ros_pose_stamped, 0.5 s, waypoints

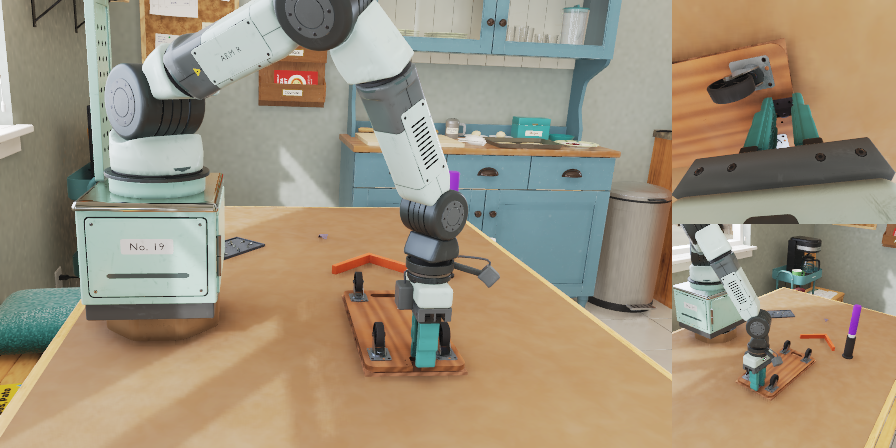R 408 -218 29, 1 0 -100, -4 -100 0, 22. Camera 144 -1026 453, 14 95 -26, 99 -14 4
pose: {position: {x: 0.4077, y: -0.2180, z: 0.0295}, orientation: {x: 1.000, y: -0.018, z: 0.005, w: 0.002}}
gripper: {position: 0.0222}

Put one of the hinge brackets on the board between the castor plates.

pose: {position: {x: 0.4078, y: -0.2180, z: 0.0274}, orientation: {x: 1.000, y: -0.018, z: 0.005, w: 0.002}}
gripper: {position: 0.0001}
